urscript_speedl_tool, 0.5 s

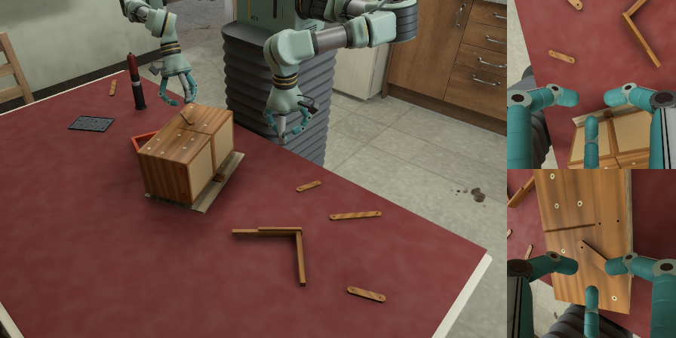R -217 617 1131, 21 89 -39, -45 45 78, 36, tips 0 -26 132, 22 13 132, -23 13 133. L 81 597 918, 5 100 2, -23 3 -97, 34, tips 0 25 132, 21 -13 133, -22 -13 133. Base. Camera 835, 0 61 79, 100 1 0

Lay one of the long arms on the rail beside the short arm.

speedl(in_tool([0.000, 0.000, 0.000, 0.00, 0.00, 0.00]), a=5) # right
rq_move(191) # right
set_thumb([0.000, 0.000, 0.000]) # right
set_index([0.000, 0.000, 0.000]) # right
set_middle([0.000, 0.000, 0.000]) # right
speedl(in_tool([0.050, 0.026, 0.047, -0.01, 0.06, -0.68]), a=5) # left
rq_move(194) # left
set_thumb([0.000, 0.000, 0.000]) # left
set_index([0.000, 0.000, 0.000]) # left
set_middle([0.000, 0.000, 0.000]) # left
set_base([0.000, 0.000, 0.000])
